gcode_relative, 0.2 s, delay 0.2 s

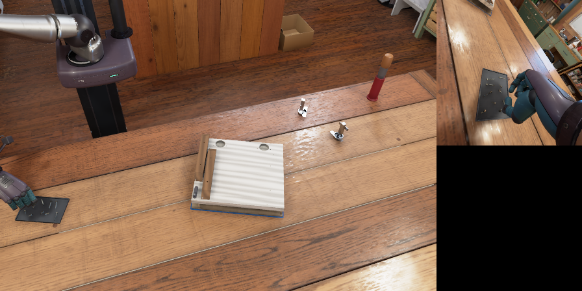R 527 -262 56, 3 5 -100, 72 69 5, 3, tips 18 34 106, 18 60 107, 6 43 74, -10 40 66, -21 39 60. Base. Camera 1367 98 1087, -64 21 -74, 30 95 1

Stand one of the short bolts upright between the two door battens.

G91 G1 X-0.5 Y0.1 Z-12.4 A0.0 B0.1 C0.3 S3.1
